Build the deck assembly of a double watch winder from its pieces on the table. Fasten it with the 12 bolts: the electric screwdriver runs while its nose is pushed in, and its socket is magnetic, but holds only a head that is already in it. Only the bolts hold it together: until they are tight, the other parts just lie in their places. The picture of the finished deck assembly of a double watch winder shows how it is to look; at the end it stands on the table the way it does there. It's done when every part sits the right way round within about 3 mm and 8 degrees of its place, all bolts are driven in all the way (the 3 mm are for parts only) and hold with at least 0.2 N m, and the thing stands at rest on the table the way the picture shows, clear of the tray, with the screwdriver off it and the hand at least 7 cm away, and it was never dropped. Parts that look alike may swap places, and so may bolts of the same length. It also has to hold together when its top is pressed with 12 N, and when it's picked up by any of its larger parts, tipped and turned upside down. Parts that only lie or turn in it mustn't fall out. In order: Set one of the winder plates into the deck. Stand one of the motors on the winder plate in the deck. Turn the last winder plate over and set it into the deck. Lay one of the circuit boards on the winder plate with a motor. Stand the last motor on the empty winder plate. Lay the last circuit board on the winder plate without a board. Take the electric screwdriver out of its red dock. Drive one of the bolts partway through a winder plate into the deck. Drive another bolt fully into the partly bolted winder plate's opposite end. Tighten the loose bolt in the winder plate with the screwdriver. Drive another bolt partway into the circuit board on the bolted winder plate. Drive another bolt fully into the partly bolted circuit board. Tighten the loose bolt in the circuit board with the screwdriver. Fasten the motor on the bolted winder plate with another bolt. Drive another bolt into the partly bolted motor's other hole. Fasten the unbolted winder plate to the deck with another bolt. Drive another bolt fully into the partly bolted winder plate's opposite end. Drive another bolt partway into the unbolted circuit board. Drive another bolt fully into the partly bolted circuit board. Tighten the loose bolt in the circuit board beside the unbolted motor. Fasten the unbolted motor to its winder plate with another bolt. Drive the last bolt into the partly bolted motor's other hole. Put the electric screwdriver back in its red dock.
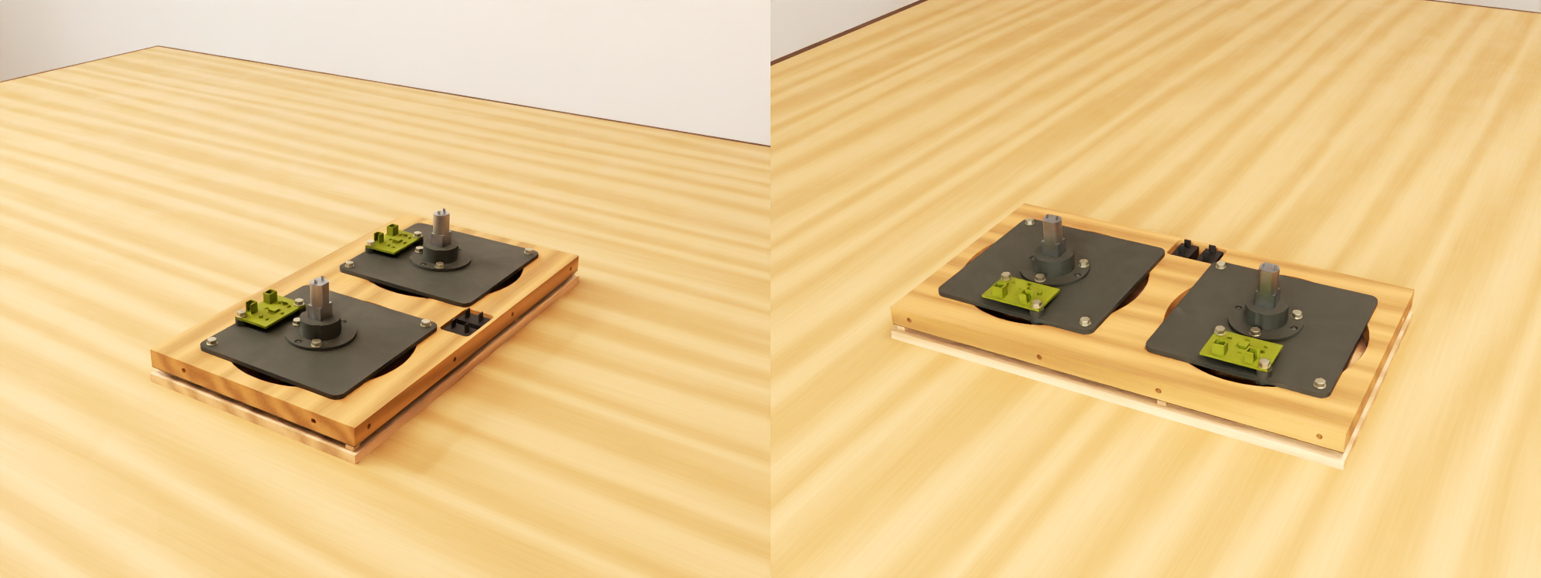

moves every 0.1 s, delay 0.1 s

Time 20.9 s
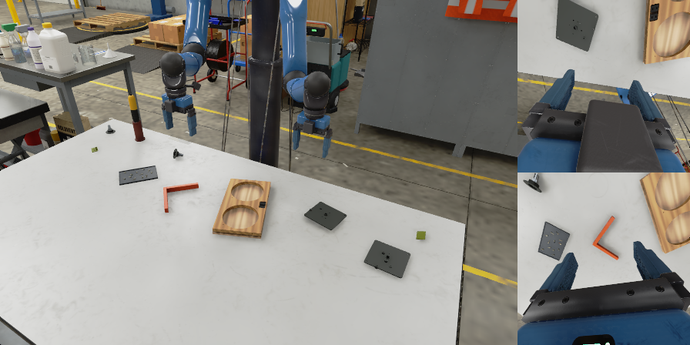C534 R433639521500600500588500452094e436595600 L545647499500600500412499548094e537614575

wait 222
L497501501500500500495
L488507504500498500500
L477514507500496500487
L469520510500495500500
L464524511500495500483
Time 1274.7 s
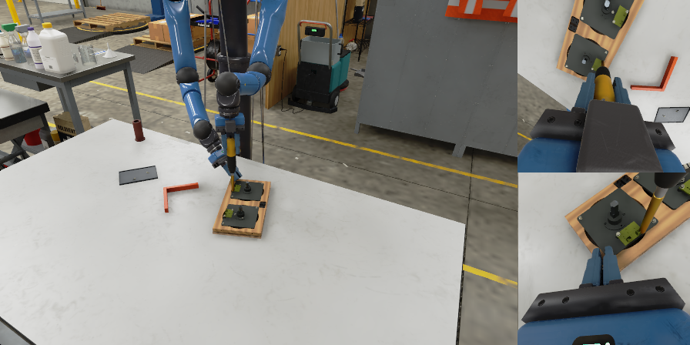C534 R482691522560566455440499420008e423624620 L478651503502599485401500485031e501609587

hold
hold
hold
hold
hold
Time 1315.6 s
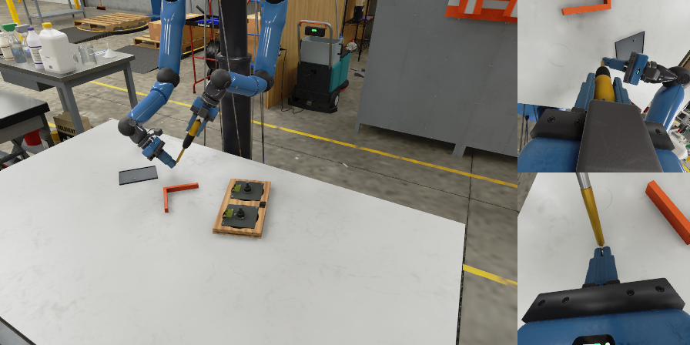C534 R414693548569572494491500400002e401625623 L438653546449586490414450508031e505626618

R501499500503494499500 L500501500
R501499500507488499500
R500498499508486499500 L499500499
R500498500508487499500
R501498501502497499500
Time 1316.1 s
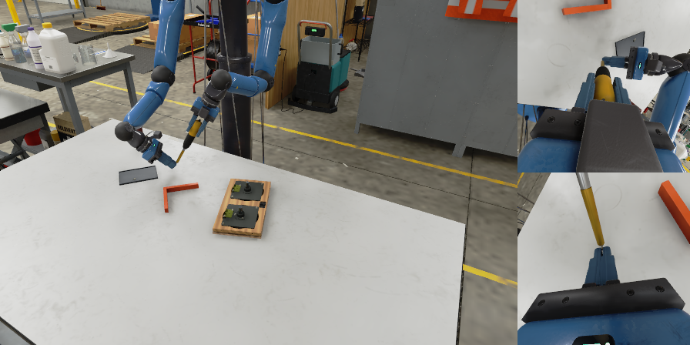C534 R415693548569571512508510401002e398621613 L438653545449585490414450508031e505626618

R501498501494509500500
R501498501491515500500
R501498501490516500500
R501498501490517500500
R501498500490517500500 L499500501
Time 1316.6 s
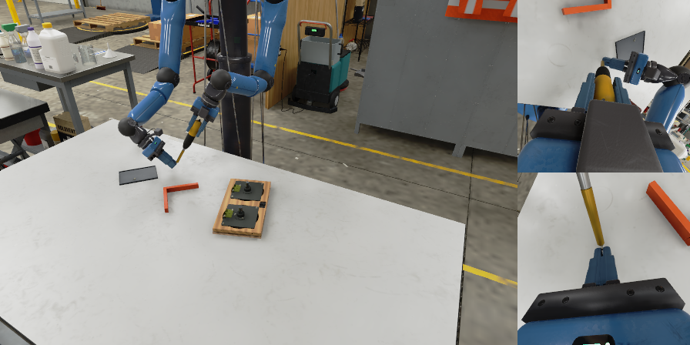C534 R415693548569572491489498401002e400625623 L438653545449586490414450508031e505626618

R500498499490517500500
R500498500490516500500
R501498501490516501500
R501498501490517501500
R500499500490517500500
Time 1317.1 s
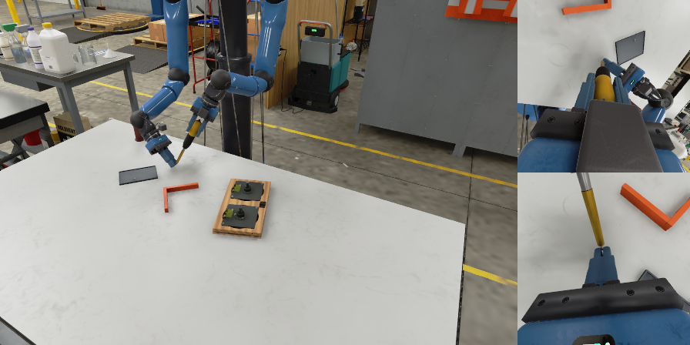C534 R415692548559568457459480411002e408630643 L437653545449586490414450508031e505626618

R500500500490516500500
R500500500490516501500
R500499500490517501500
R501499500491517501500
R501499501491516500500
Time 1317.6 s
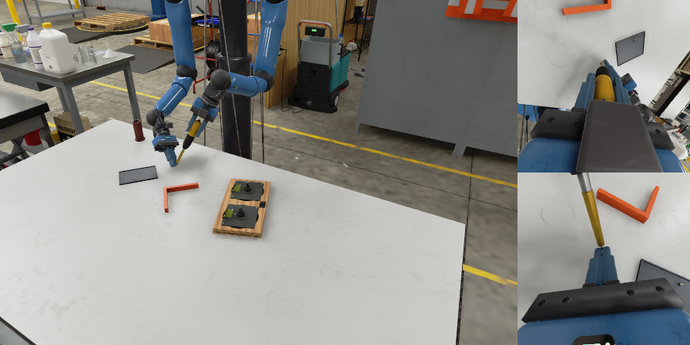C534 R415693548540559430434465433001e414630660 L437654545450586490414450508031e505626618

R501499501490516500500
R500499500490515501500 L500500501
R500499500494510501500
hold
hold
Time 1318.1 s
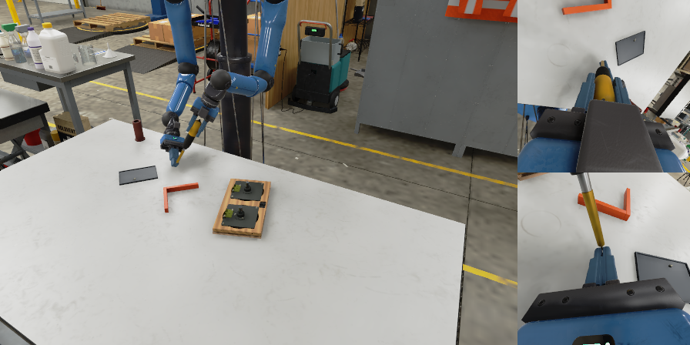C534 R415693549520548415421457457001e414629670 L437654545449586490414450508031e505626618

hold
hold
hold
hold
hold
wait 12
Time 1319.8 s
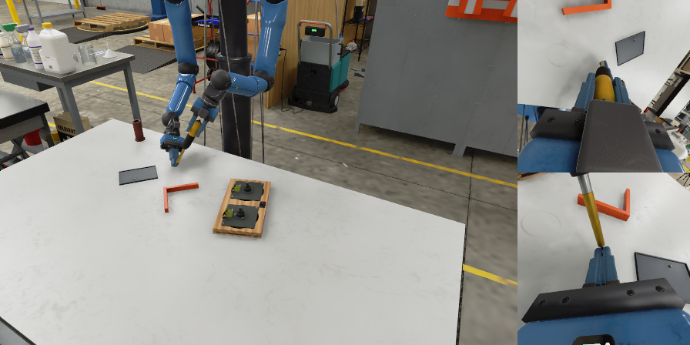C534 R415692549521548415421457457001e414629670 L437654545449586490414450508031e505626618

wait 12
R500500500500500500514
R500500500500500500508
hold
hold
hold
hold
hold
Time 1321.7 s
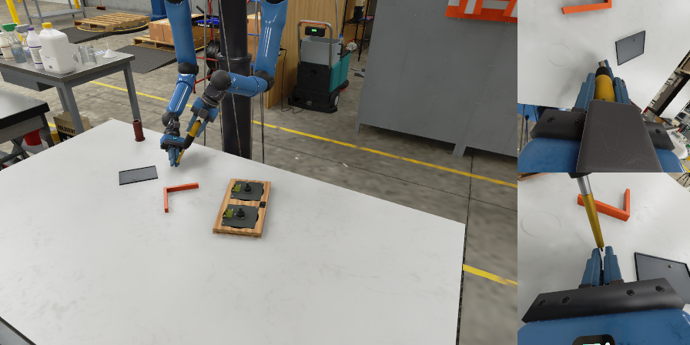C534 R415692549521548415421457457008e414629670 L437654546449586490414450508031e505626618

R499501501
R498503501
R497505500
R497505500
R497505500
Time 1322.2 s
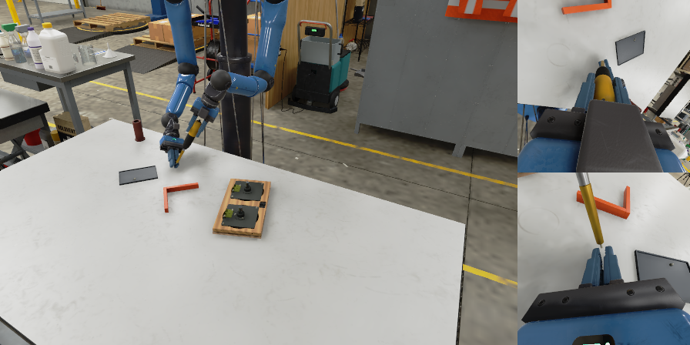C534 R414694549521548415421457457008e414629669 L437654545449586490414450508031e505626618

R498504501
R499502501
hold
hold
hold
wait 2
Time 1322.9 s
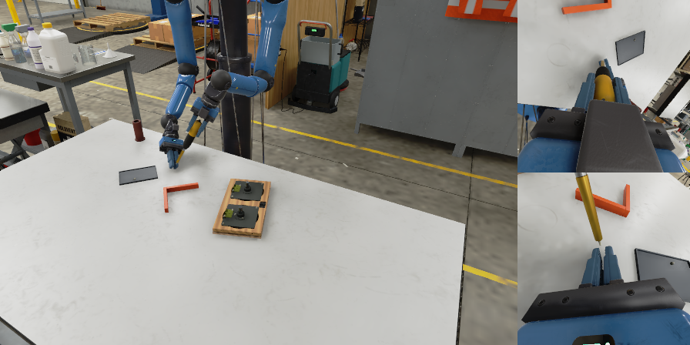C534 R413695549521547414421457457008e415629668 L437654546449586490414450508031e505626618

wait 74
R499501501
R497496508 L503490499
R495489516 L509478498
R501481513501499500500 L516475492500501498500
R512475503502498499500 L522480486499501495500
R527482490504496497500 L530489477498502491500
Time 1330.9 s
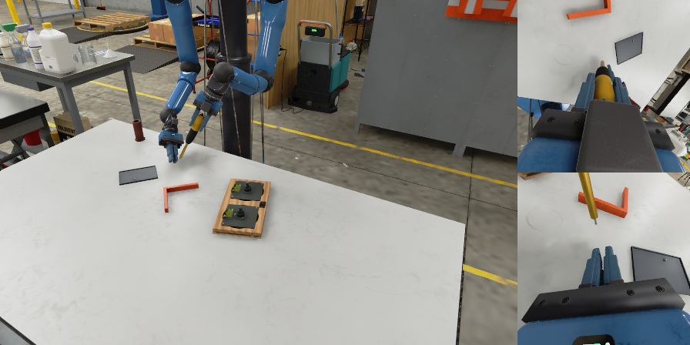C534 R413689553522549415421457455008e416628674 L442646543451587491413452509031e505626616

R540494481507494496500 L537498469498503488500
R547499478508493496500 L540501464498504487500
R549500479508493496500 L540501464498504487500
R550500479508492495500 L541500465498503487500
R549500480508492495500 L541498466497503487500
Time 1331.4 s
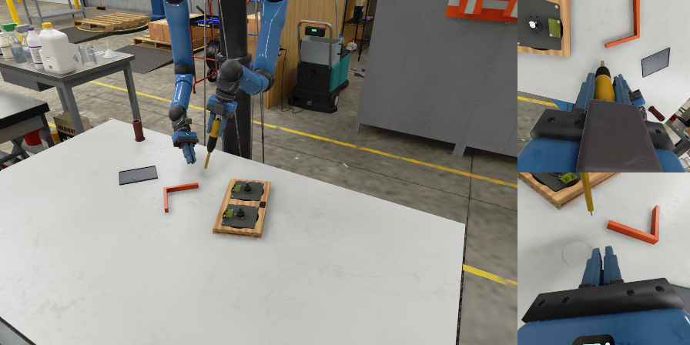C534 R437686543534557426425470442008e411630665 L463645525472595490405474516031e504620603

R548500479509492495500 L540498468497504488500
R546501478509492495500 L537498470498503488500
R545501478509492495500 L529498476498502490500
R546500480508492495500 L520498483498502493500
R546498482508493495500 L514498489499502496500
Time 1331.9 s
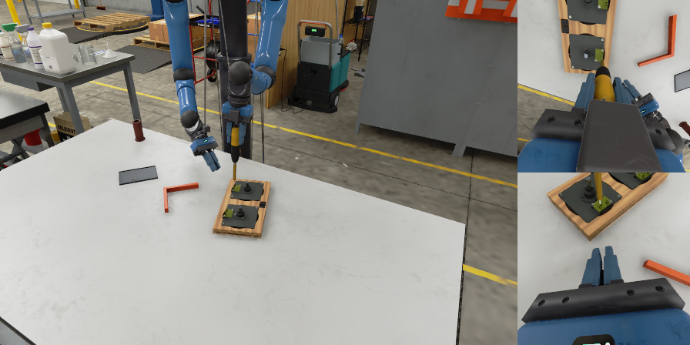C534 R463687531550564442432487428008e414630643 L482645510492599487403495522031e505614591

R545498483508493496500 L509498493499501497500
R537498486506494497500 L506500496
R525498490504496498500 L503502497500500499500
R512499495503498498500 L501503498
R503499498501499499500 L500502500
